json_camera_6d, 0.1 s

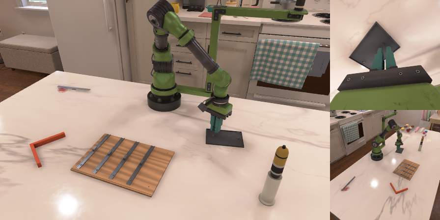R 207 73 982, 1 84 54, -72 -37 59, 11. Camera 632, -1 -84 -54
{"arm": {"position": [0.207, 0.073, 0.982], "rotation": [-0.698, 0.391, -0.599, -0.716, -0.375, 0.589], "gripper": 0.011}}

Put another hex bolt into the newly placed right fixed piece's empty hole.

{"arm": {"position": [0.207, 0.075, 0.983], "rotation": [-0.698, 0.391, -0.599, -0.716, -0.375, 0.589], "gripper": 0.011}}
